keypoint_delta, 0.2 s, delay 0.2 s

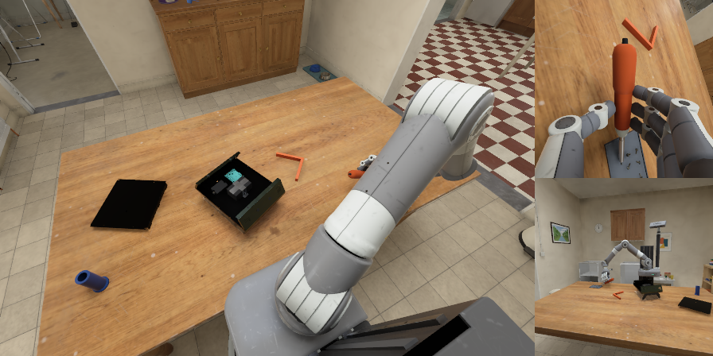R 404 692 563, -57 71 43, -3 -54 84, 22, tips 0 -25 175, 30 21 177, 0 21 178, -30 21 178. Base. Camera 774, 0 79 62, 100 0 0

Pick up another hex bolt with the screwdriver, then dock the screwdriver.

R514500506500493513501508488t500522491i500489495m500486494r500487495 B500500500
